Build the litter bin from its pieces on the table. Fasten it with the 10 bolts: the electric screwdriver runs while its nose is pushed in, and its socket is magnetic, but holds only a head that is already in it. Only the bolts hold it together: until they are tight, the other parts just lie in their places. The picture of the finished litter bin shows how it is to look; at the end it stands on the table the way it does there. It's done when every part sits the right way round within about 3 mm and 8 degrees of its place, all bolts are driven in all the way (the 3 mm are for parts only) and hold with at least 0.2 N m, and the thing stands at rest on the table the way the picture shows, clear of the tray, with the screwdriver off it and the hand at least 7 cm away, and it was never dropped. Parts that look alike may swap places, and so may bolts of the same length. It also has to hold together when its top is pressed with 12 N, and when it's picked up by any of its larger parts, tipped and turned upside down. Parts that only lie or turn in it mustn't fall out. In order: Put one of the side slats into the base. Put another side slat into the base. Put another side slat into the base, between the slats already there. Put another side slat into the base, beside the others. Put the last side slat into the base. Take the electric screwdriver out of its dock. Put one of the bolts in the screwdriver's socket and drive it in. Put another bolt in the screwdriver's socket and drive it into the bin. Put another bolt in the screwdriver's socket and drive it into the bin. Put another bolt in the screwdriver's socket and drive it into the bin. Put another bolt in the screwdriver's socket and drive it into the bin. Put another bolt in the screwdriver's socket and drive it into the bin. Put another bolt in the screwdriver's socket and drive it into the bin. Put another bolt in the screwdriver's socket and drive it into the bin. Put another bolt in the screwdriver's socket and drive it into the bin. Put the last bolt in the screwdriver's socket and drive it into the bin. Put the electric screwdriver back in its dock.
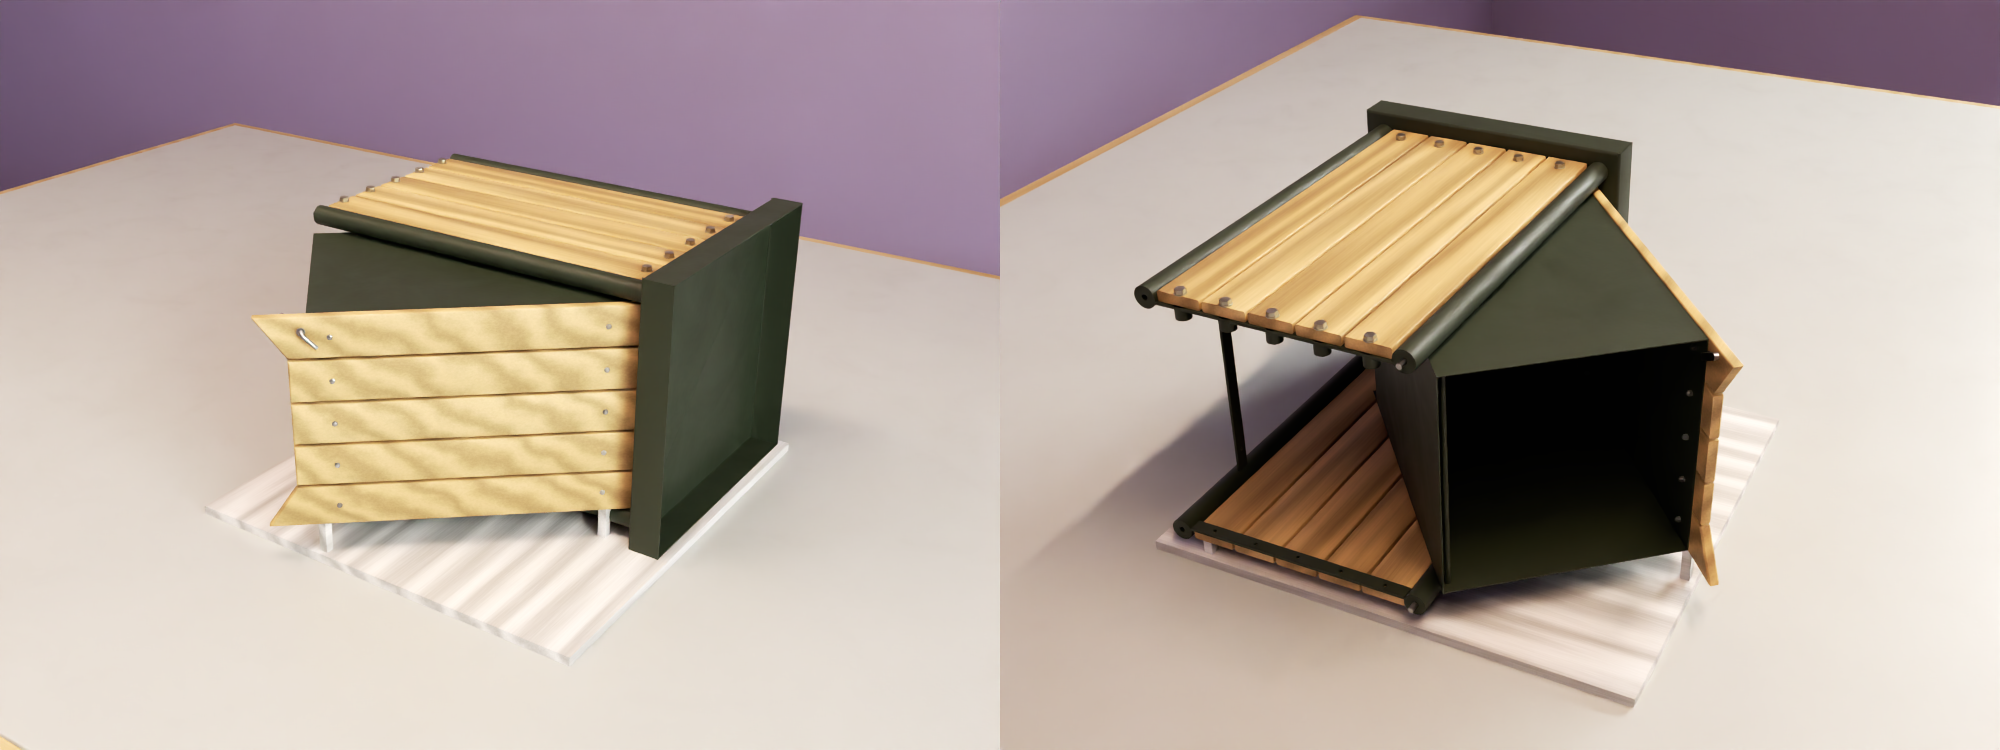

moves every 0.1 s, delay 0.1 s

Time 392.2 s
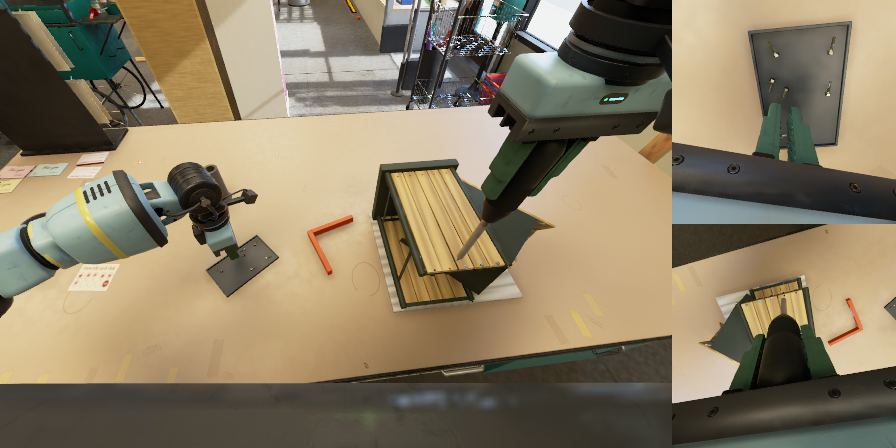C552 R548551302500600501401500488036e619515277 L437633330500600499547499412009e384570276 E500552

hold
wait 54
L500501500
R500503500 L501505501500501500500
R500507500 L501509501500503500500
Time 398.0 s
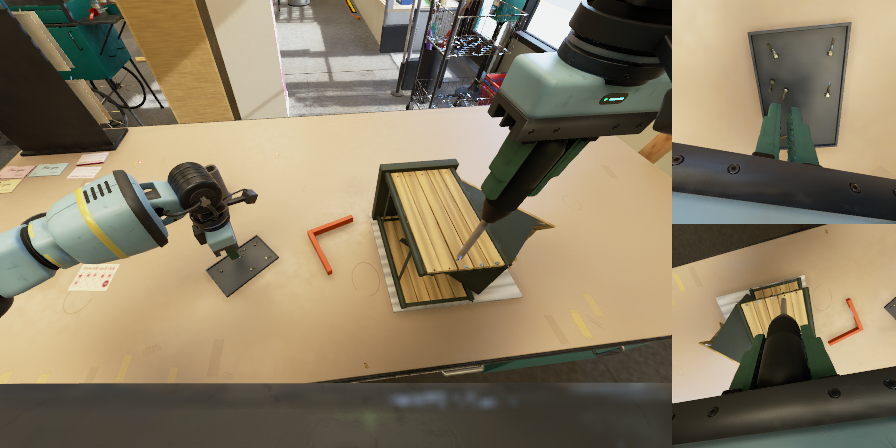C552 R548551302500600501401500488036e619515277 L438633331500600500546499411009e384570276 E500552

R500510500 L502511501500503500500
R499510500 L502511502500502500500
R500509501 L501509501
R500506501 L500507500500501500500
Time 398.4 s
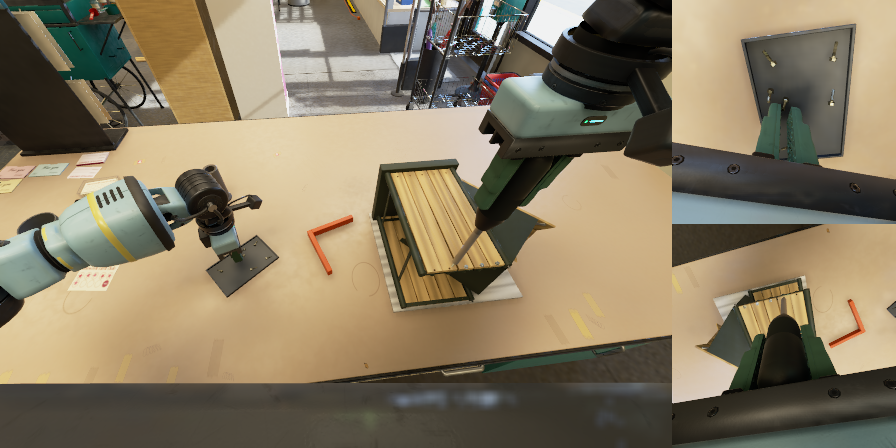C552 R548556302500600501401500488036e619518277 L438638331500600499543499410009e386572277 E500552

R499503500
R499501499 L500501500500500500491
R500500499
R501500499
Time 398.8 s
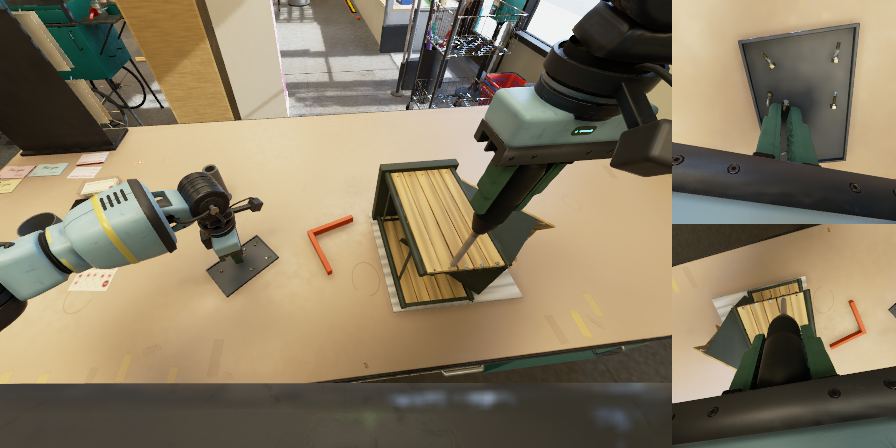C552 R547557302500600501401500488036e619518278 L438639331500600499543499410002e386572277 E500552

R502500500
R502500501
R500500501
R498500501
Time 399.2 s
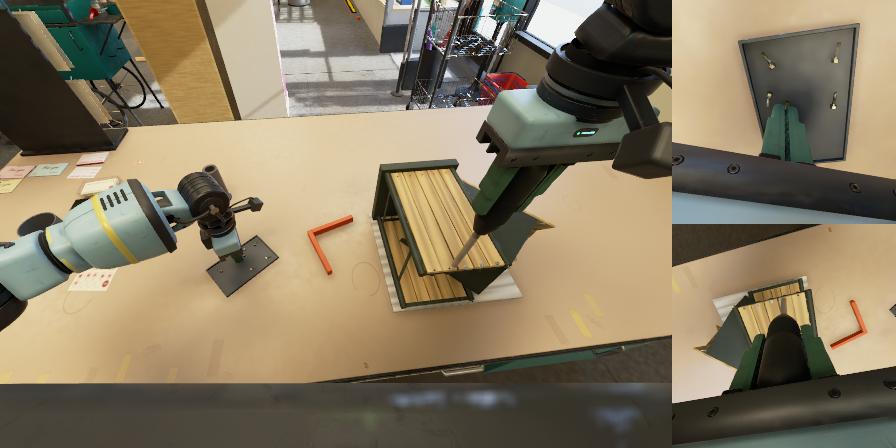C552 R548557302500600501401500488036e620518277 L438639331500600499543499410002e386572277 E500552

R497500500
R498500499
R500501497
R502500497
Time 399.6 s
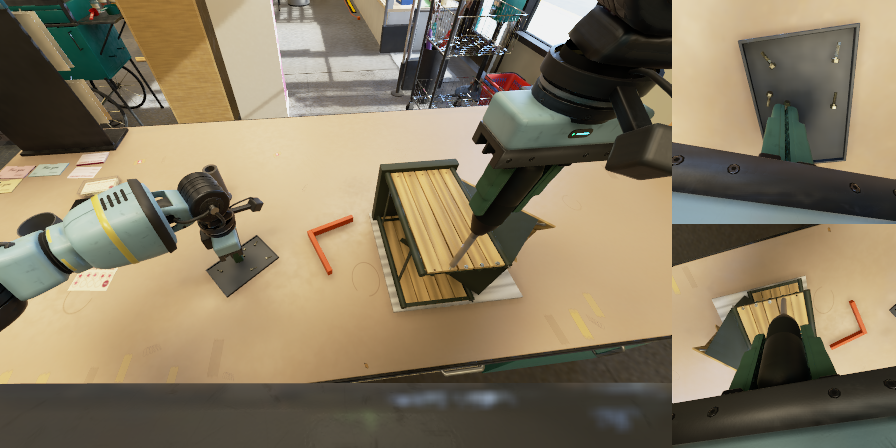C552 R547558302500600501401500488036e619518278 L438639331500600499543499410002e386572277 E500552

R502499499
R501499501
R499500502
hold
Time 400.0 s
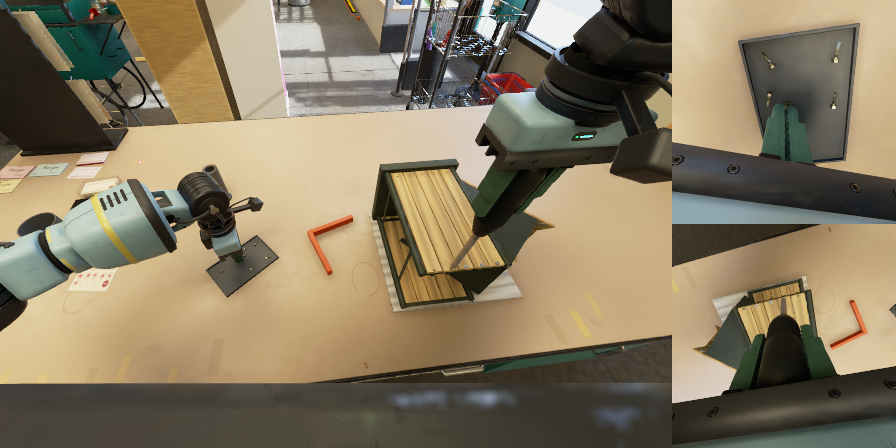C552 R548558302499600501401500488036e620519277 L438639331500600499543499410002e386572277 E500552

R498500500
hold
R500500499
R501499500
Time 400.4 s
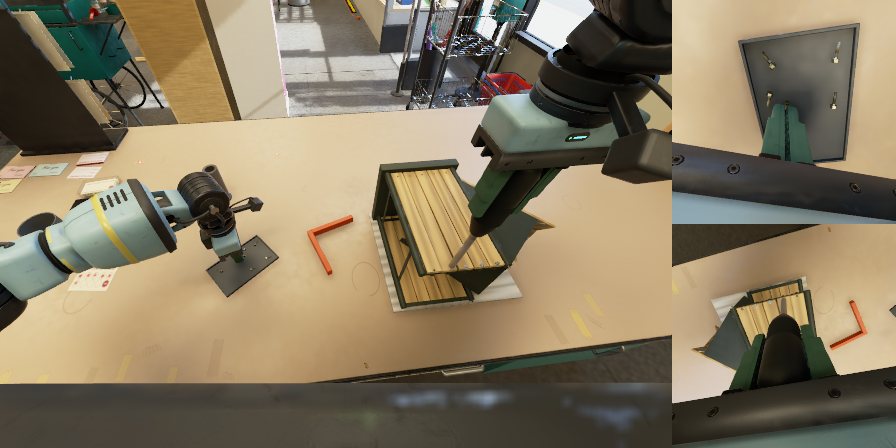C552 R547558302500600501401500488036e619519278 L438639331500600499543499410002e386572277 E500552

R501499500
hold
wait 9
R500501500 L500496500
R500503500 L500490500
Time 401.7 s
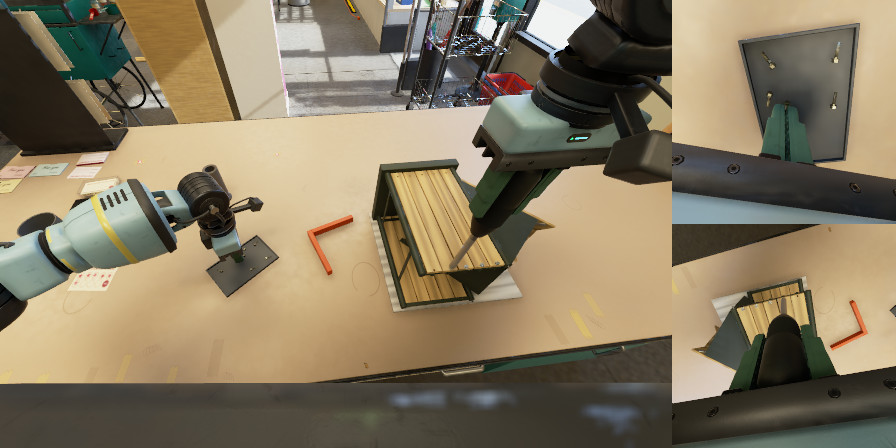C552 R548559302500600501401500488036e620519278 L438639331500600499543499410002e386572277 E500552

R500504499 L502481500
R500504499 L507474500
R500505500 L519472501500503491500
R500504500 L533474501500506478500
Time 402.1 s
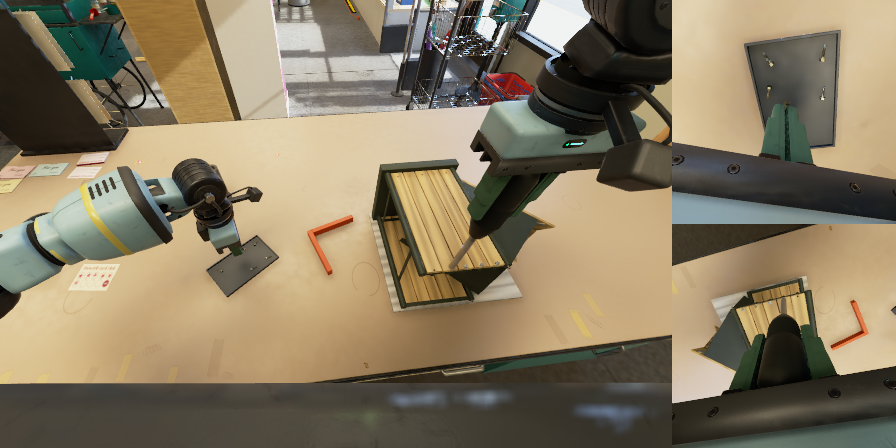C552 R548560302500600501401500488036e620520278 L441630332502600500542499409002e386570278 E500552

L542477500501508470500
R499503500 L547479500502509467500
L549480500504509466500
R500504500 L550480500505508466500
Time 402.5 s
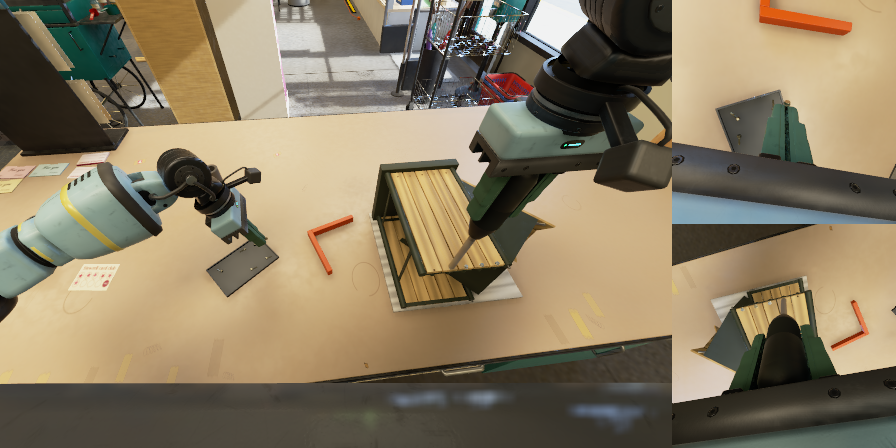C552 R547560302500600501401500488036e620520278 L459620332545589499527486405002e384572275 E500552

L550479501505507465500
R501504499 L549477501506507465500
L549476501508505466500
L550474500508504466500
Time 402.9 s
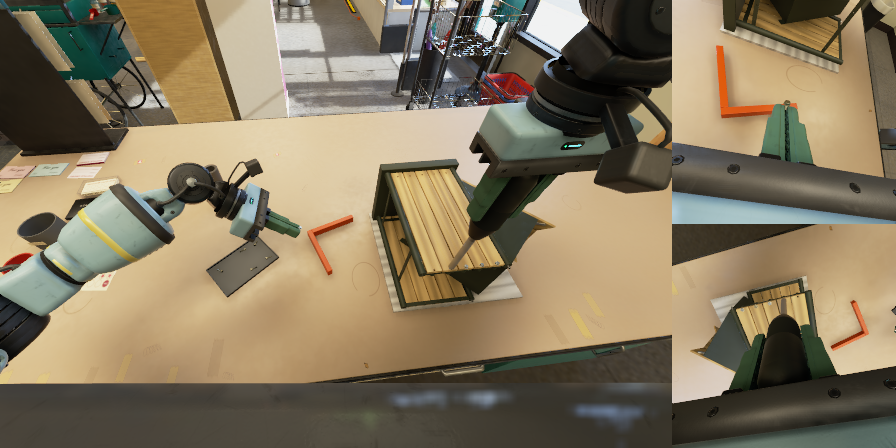C552 R548560302500600501401500488036e620520278 L481611332583556498508486401002e388582272 E500552

L549474501508503466500
L546475502509502466500
L544481502507501473500
R500504500 L542489501504500484500
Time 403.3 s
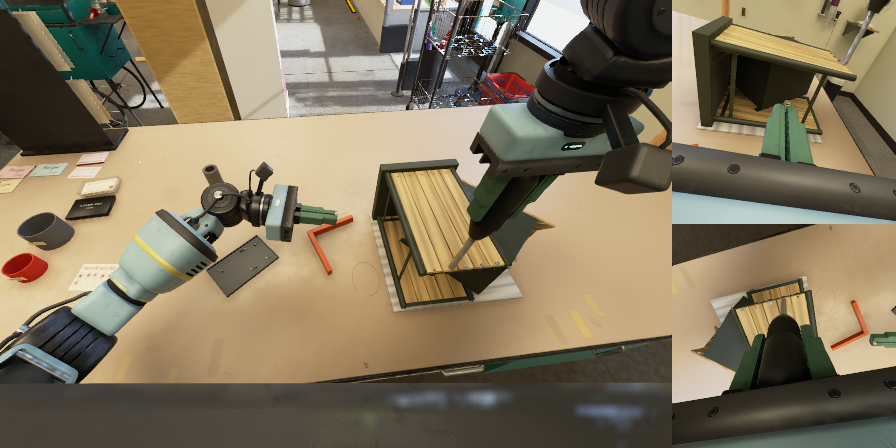C552 R548560302500600501401500488036e620520278 L504599333600506498499498400002e408601269 E500552

L534494501502500493500
L523498500
L512500500
R500504500
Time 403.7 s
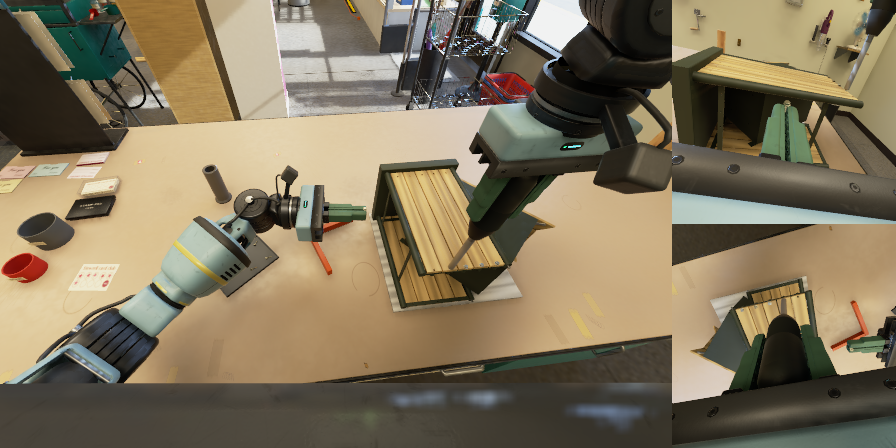C552 R548560302500600501401500488036e620520278 L515597333600500498498500400002e416603270 E500552

hold
hold
hold
hold
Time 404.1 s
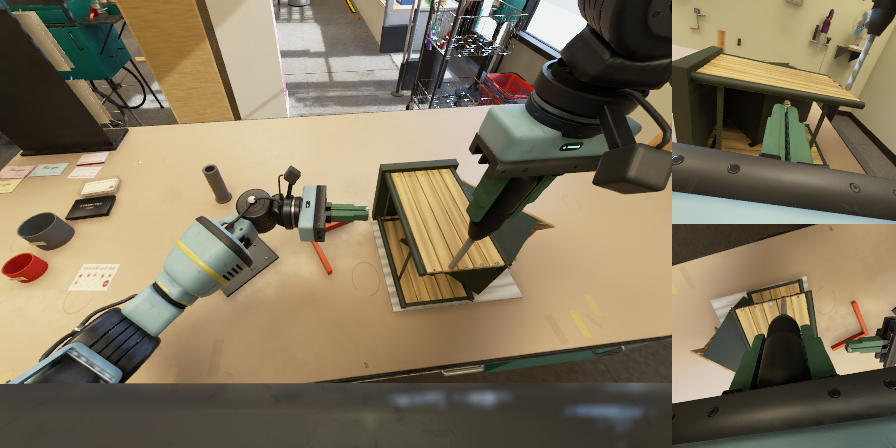C552 R548561302500600501401500488036e620520278 L515598333600500498498500400002e417603271 E500552

hold
R500504500
hold
hold
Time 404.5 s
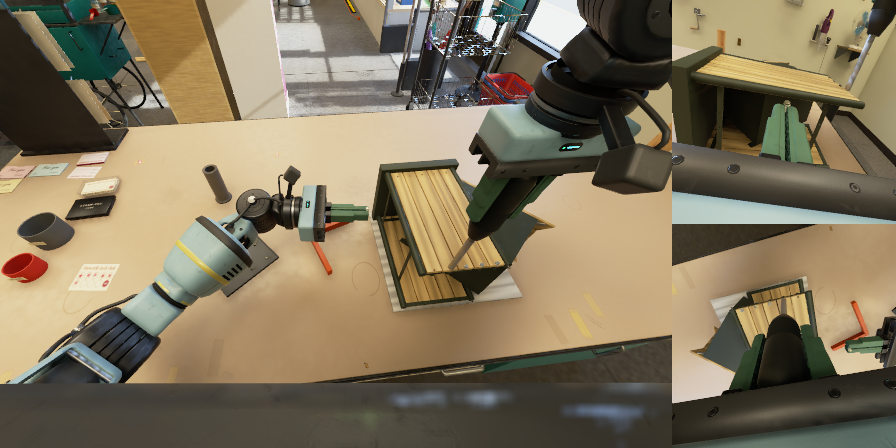C552 R548561302500600501401500488036e620520278 L515598333600500498498500400002e417603271 E500552

hold
hold
hold
hold
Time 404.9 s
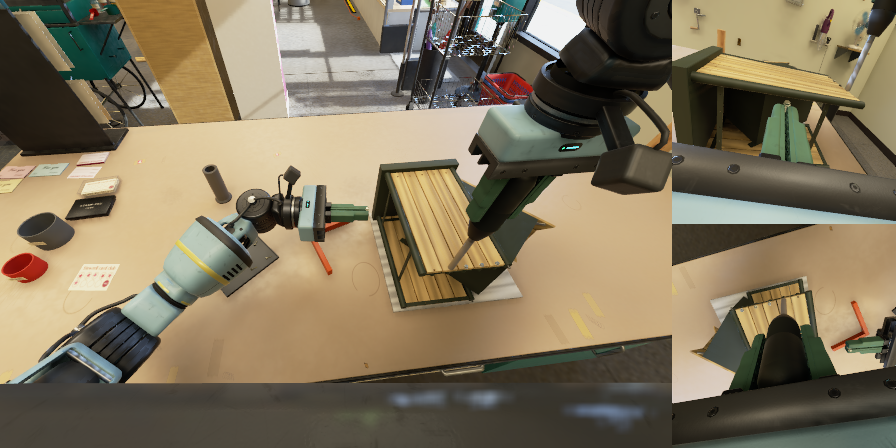C552 R548561302500600501401500488036e620520278 L515598333600500498498500400002e417603271 E500552

hold
R500504500
hold
R501504500
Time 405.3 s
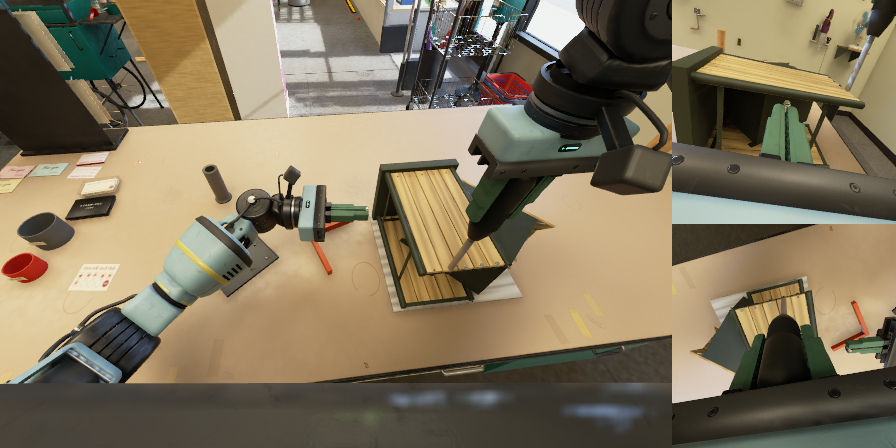C552 R548561302500600501401500488036e620520278 L515598333600500498498500400002e417603271 E500552

hold
hold
hold
hold
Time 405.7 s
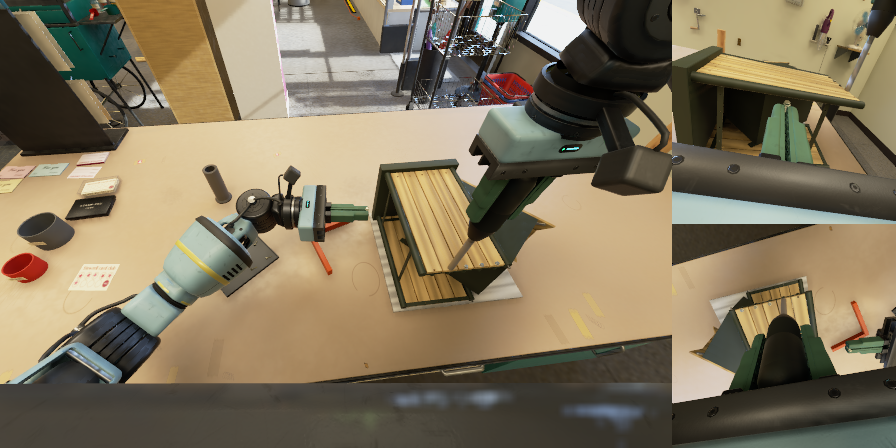C552 R548561302499600501401499488036e620520278 L515598333600500498498500400002e417603271 E500552

hold
hold
hold
hold
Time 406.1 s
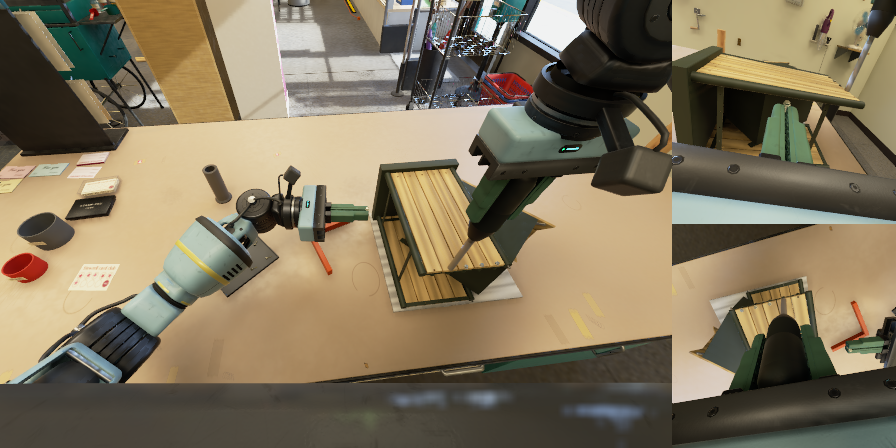C552 R548561302499600501401500488036e620520278 L515598333600500498498500400002e417603271 E500552

hold
R501504500
R500504500
hold
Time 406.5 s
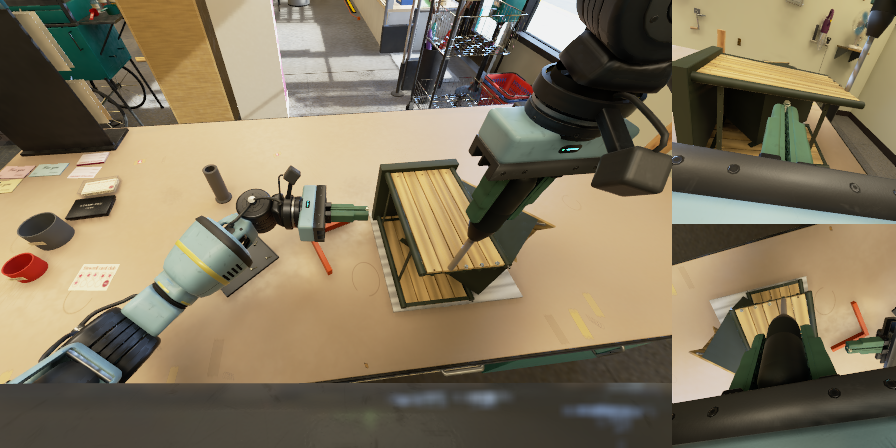C552 R548561302499600501401499488036e620521278 L515598333600500498498500400002e417603271 E500552

R500503500
hold
hold
hold
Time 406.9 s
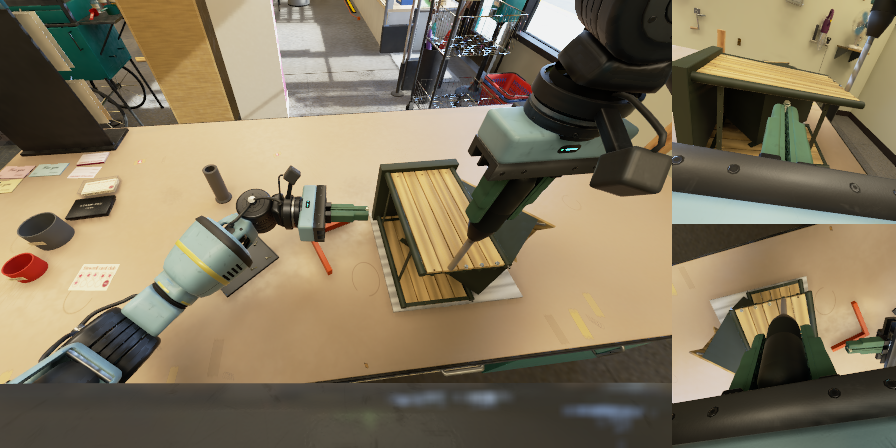C552 R548561302500600501401500488036e620520278 L515598333600500498498500400002e417603271 E500552

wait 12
R500502500
R500499500
R500496500
R500494500
R500489499e499492498 L500499500
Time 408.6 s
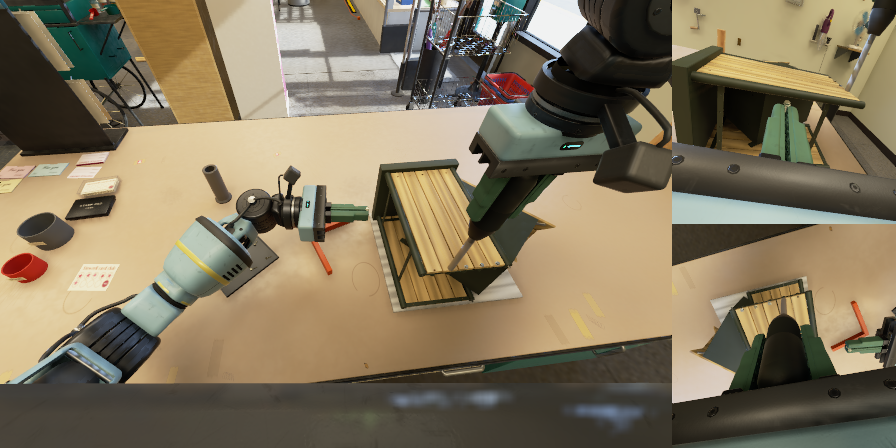C552 R548560302500600501401500488036e620520278 L515598333600500498498500400002e417603270 E500552

R500484499
R498481502
R492479508
R484480515
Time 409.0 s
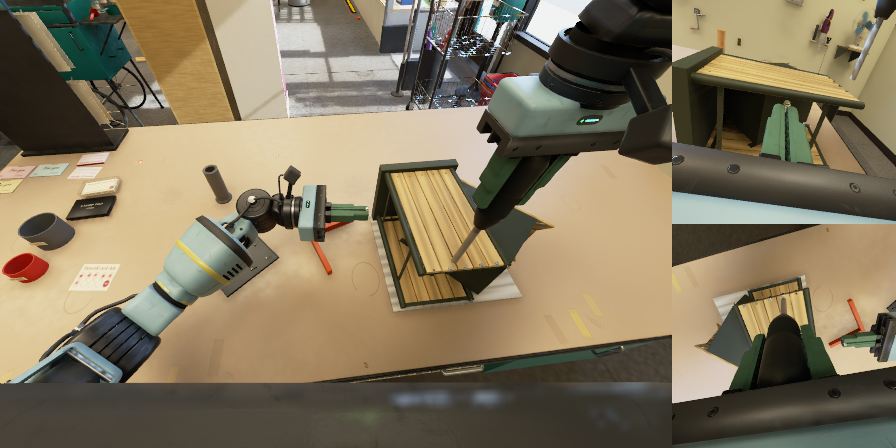C552 R546553303500600501401500488036e617516279 L515598333600500498498500400002e417603271 E500552

R475487525
R469494532
R467497534e464493522
R467497533
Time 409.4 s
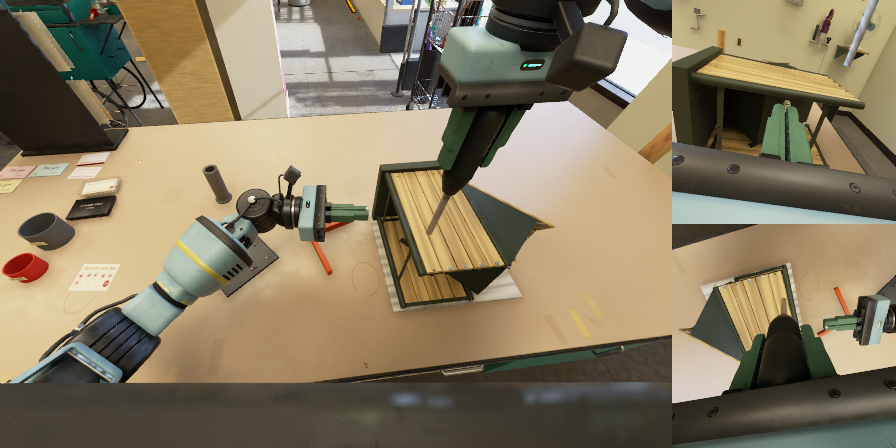C552 R536549314500600500401500488036e608514285 L515598333600500498498500400002e417603271 E500552

R467497532
R467500532
R467500530
R472500525
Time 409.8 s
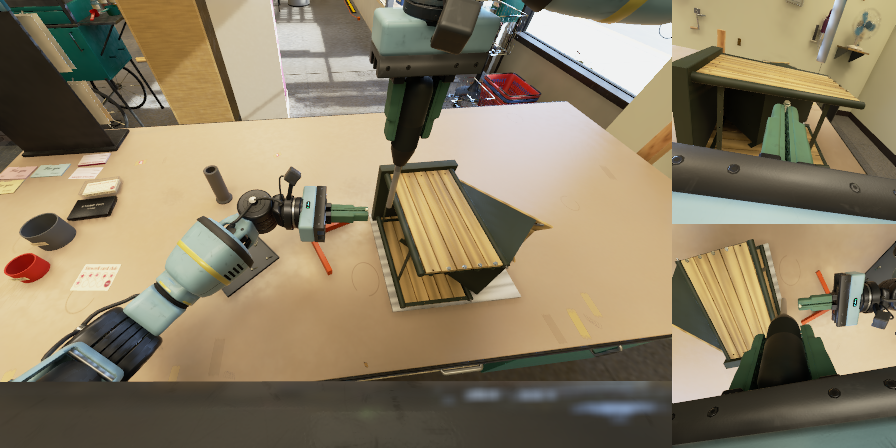C552 R521549328500600500401500488036e590513294 L515599334600500498498500400002e417603271 E500552

R481499516
R490498509
hold
hold
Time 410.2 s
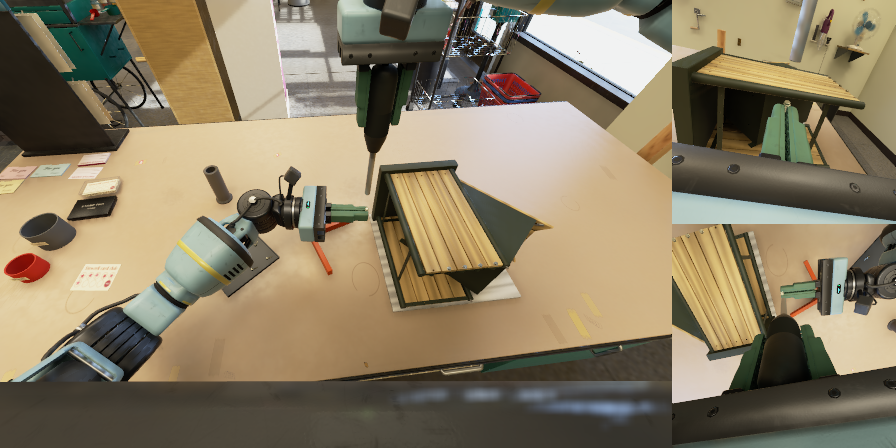C552 R514549335500600501401500488036e579513297 L515599334600500498498500400002e417603271 E500552

R500499500
hold
hold
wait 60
L500499500500500500508
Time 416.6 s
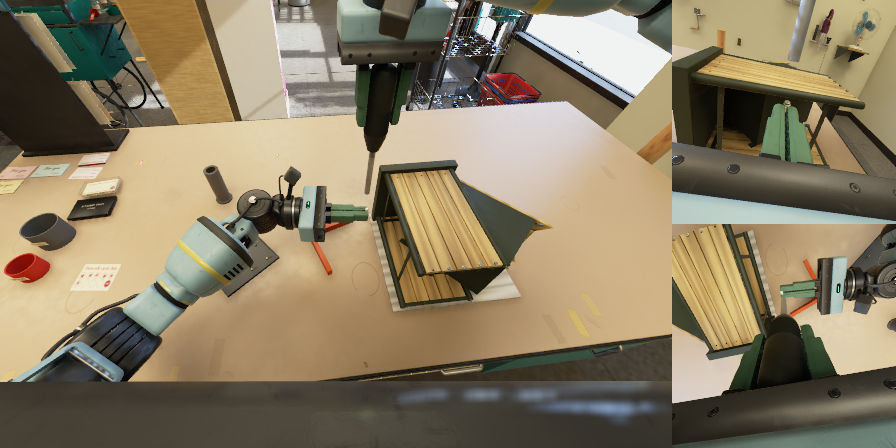C552 R514549335500600501401500488036e579513297 L515599334600500498498500400002e417603271 E500552

L500495500
L500490501
L499485502
L498482503
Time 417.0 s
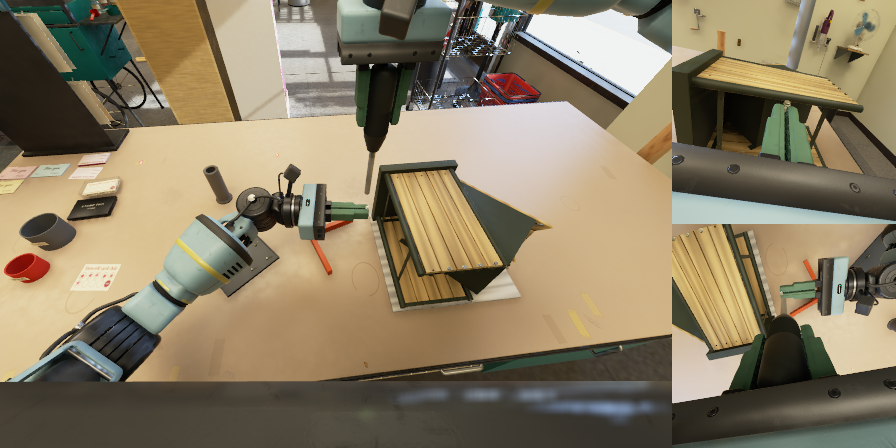C552 R514549335500600501401500488036e579513297 L515596334600500498498500400002e417602271 E500552

L498484503
L499487502
L500490501
L500492500
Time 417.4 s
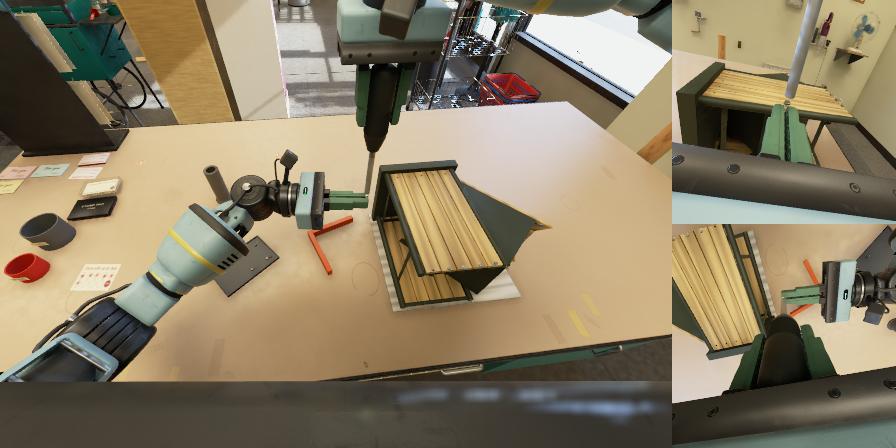C552 R514549335500600501401500488036e579513297 L514589335600500499499500400002e415599274 E500552

L500493499
L500493499
L500495500500500499508e496500502
Re500498499 L500496500
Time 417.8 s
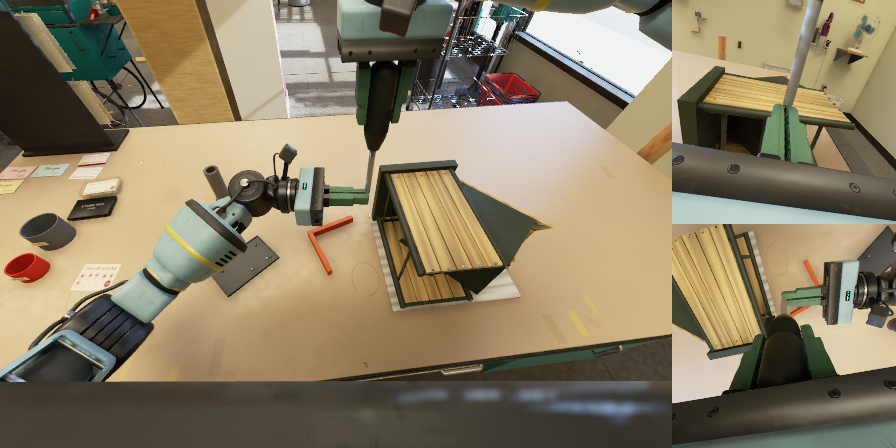C552 R514548335500600500401500488036e579512297 L514588335600501499499500400002e414599274 E500552

L500496500
L501495500
hold
L500497500
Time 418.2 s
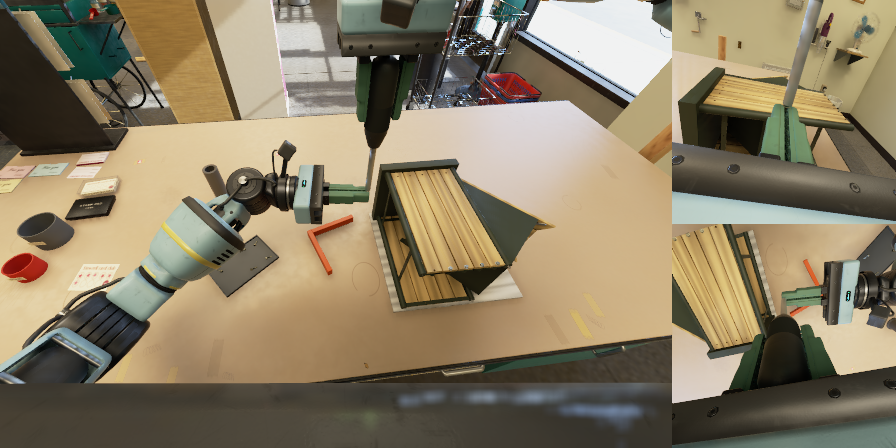C552 R514547334500600501401500488036e579510296 L514586335600501498499500400002e413597275 E500552

hold
hold
hold
hold
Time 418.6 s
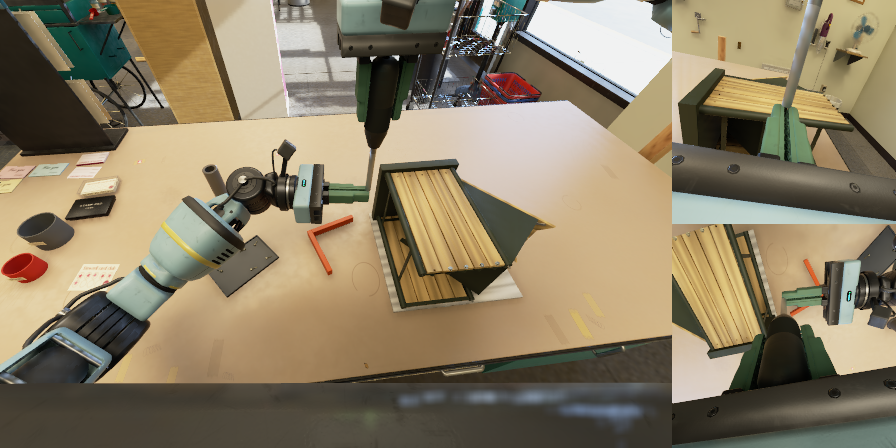C552 R514547334500600501401500488036e579510296 L514585335600501498498500400003e413597275 E500552

L500500499
L500501499
L500501500
hold
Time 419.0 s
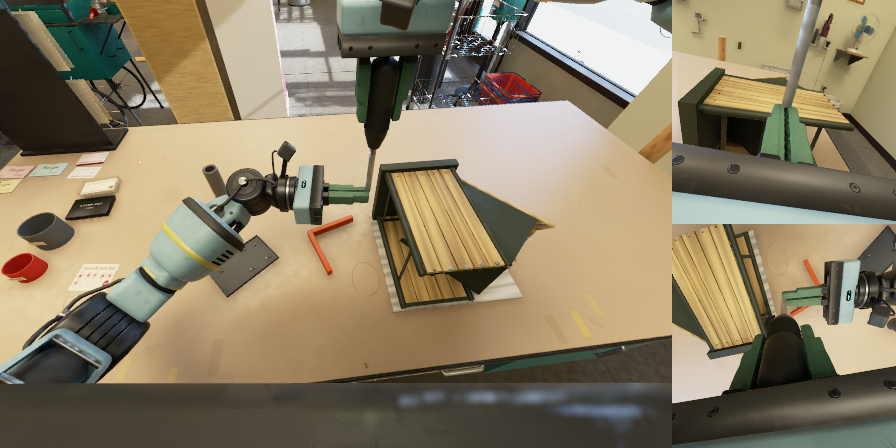C552 R514547334500600501401500488036e579511296 L514586335600500499499500400002e413598275 E500552

hold
hold
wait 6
L500500500500500499515
L500500500500500499507
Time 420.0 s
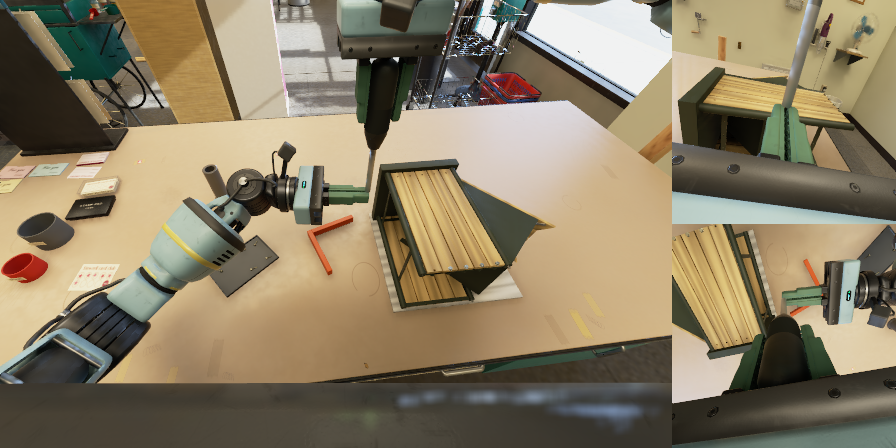C552 R514548334500600501401500488036e579511296 L514586335600500498498500400007e414598275 E500552

L500501499
hold
L499502500
L494503500
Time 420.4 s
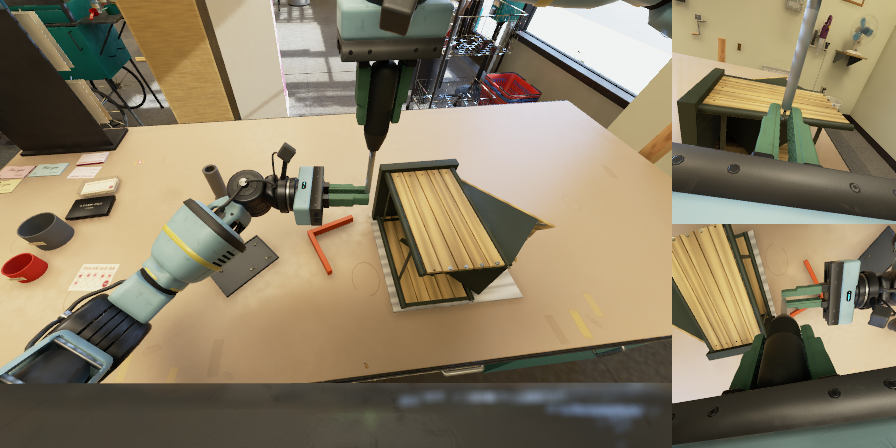C552 R514548334500600501401500488036e579511296 L514586334600499498498500400010e414598274 E500552

R501498498 L486505499
R504499494 L475507499
R508500489 L466509499501500503500
R515500481 L459517498505500514500
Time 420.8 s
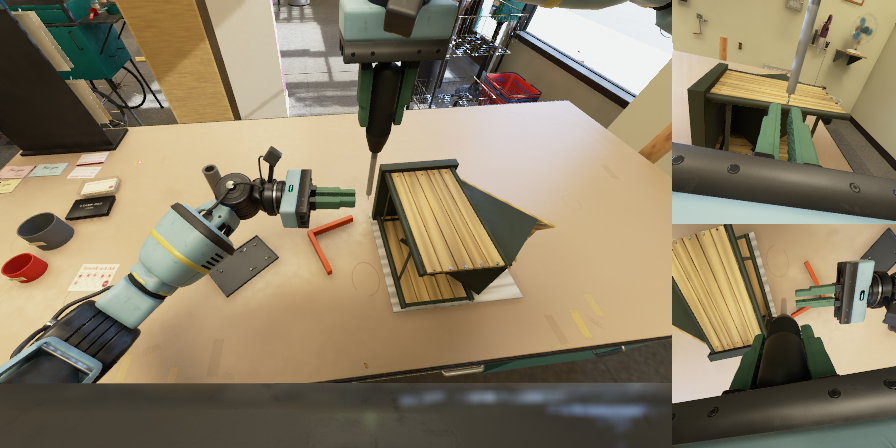C552 R515548332500600501401500488036e580511296 L506589334600500499499500400009e410599272 E500552

R521500473 L456522498509501524500
R525501467 L456523496510503528500
R527503464e535500485 L457524494510504528500
R528503465 L455523493509504528500
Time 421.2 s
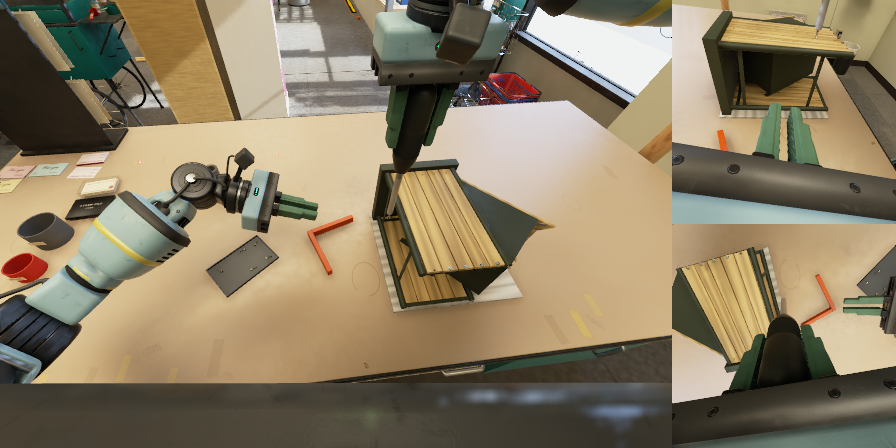C552 R524549320499600501401500488036e592512293 L487598333594535499494512401009e394590270 E500552

R529502466 L453523493509505528500
R527501467 L453521494508506529500
R524502471 L454522493507507529500
R517501478 L452521493507508528500
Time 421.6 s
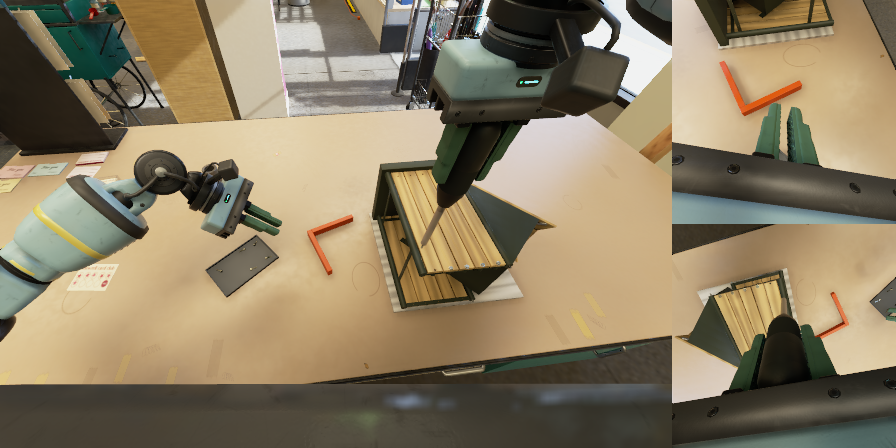C552 R536550306499600501401500488036e607512285 L466607330571571499480519404009e382578269 E500552

R510499486 L449520493506508528500e488478497
R504498494 L449518493505509529500
L449518493504510529500
L451520493502510529500
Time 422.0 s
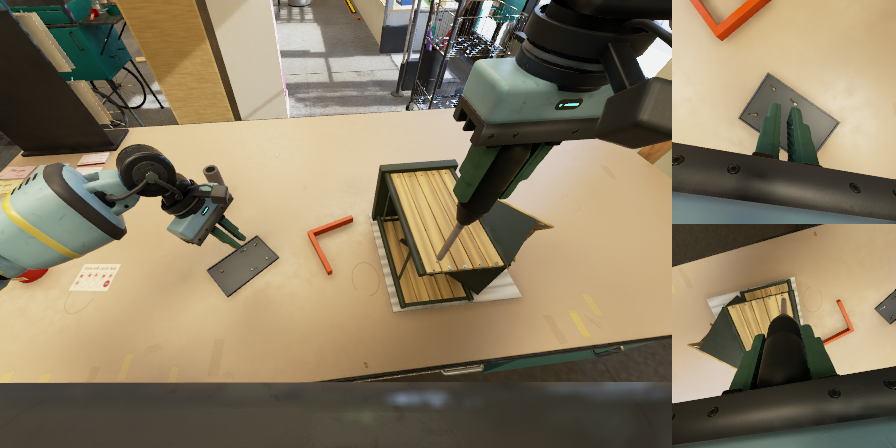C552 R540551301500600501401500488036e613514281 L444616327534594500460514409009e377570268 E500552

R500499500 L455520494502509527500
L469526496501506519500
L483531498500503510500
L494526499
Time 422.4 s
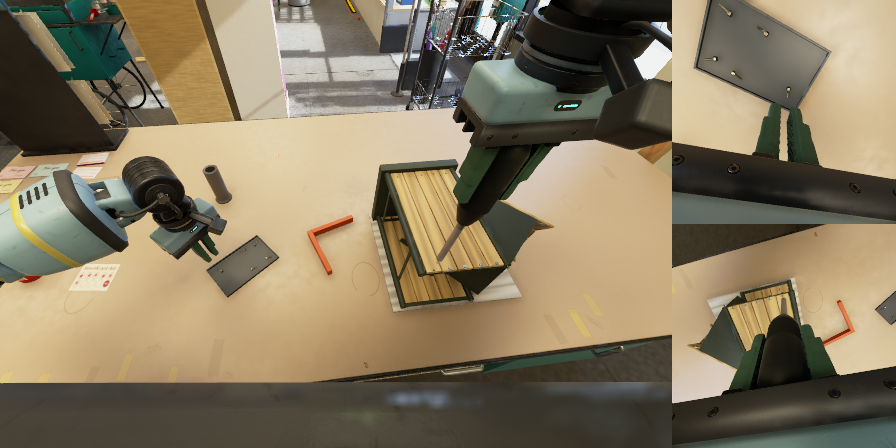C552 R540552301500600501401500488036e613514281 L427628325501600499448500415009e376569268 E500552

L499516500500501501500
L500508500
L500502500
hold
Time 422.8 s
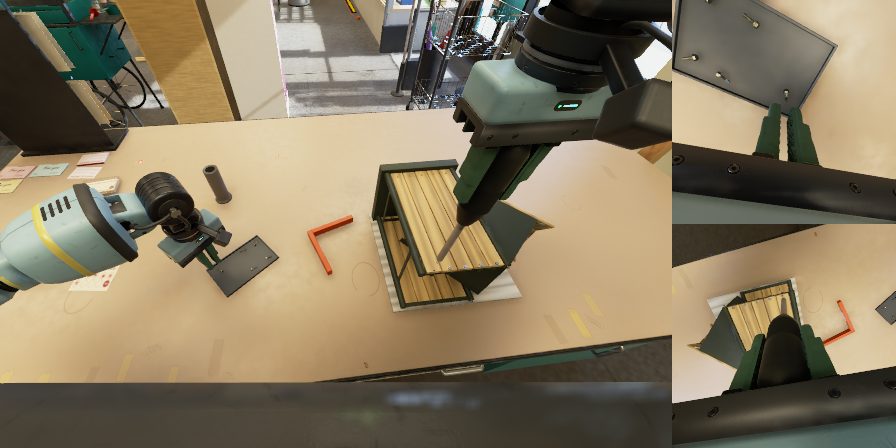C552 R540552301500600501401500488036e613514281 L427633325500600499447499415009e376570267 E500552

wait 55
R500500500 L500502500
R501503500 L501507499
R502507500 L501512499500501500500
R502510500 L501513499
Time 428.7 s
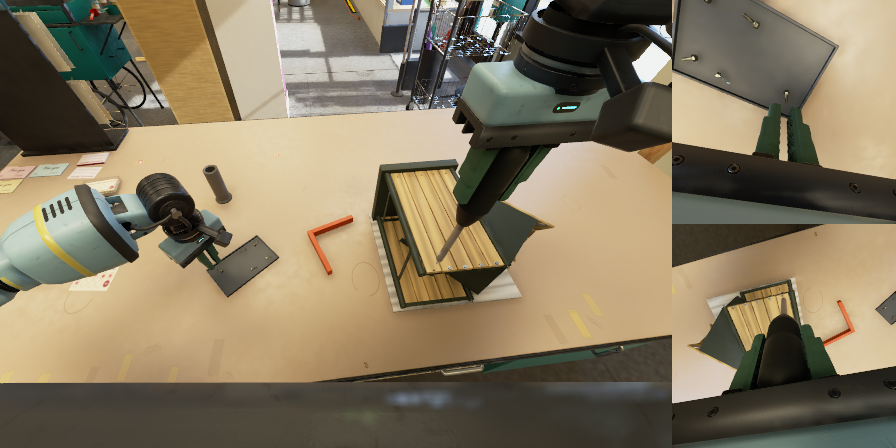C552 R540552301500600501401500488036e613514281 L427634325500600499447499415009e376571267 E500552

R501510500 L501512500500501500500
R501508501 L501509500
R500505501 L501506500
R499502499
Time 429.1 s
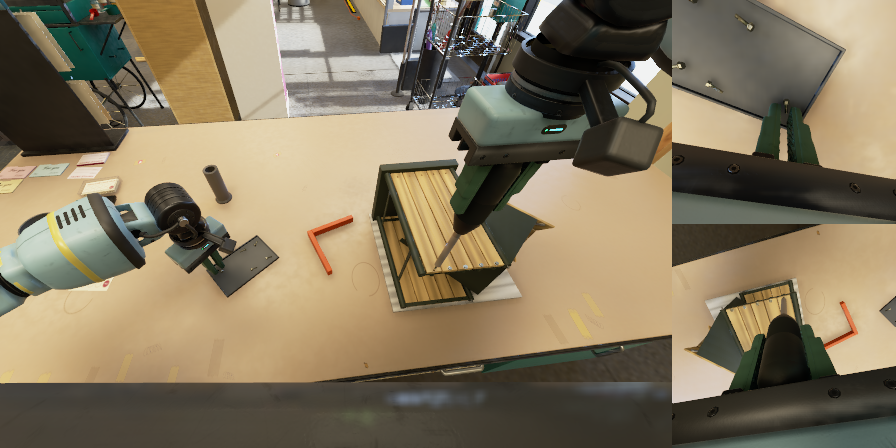C552 R541557301500600501401500488036e615517281 L427639324500600499446499416009e377573267 E500552

R499500498 L500501500500500500491
R500500498
R502500499
R502500500
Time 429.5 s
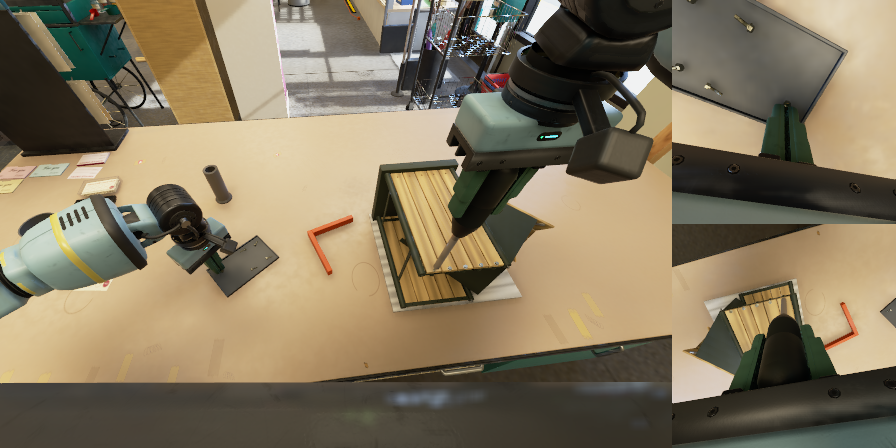C552 R541558301500600501401500488036e615517282 L428640325500600499446499416002e378573267 E500552

R501500501
R500501502
R498501502
R498501500
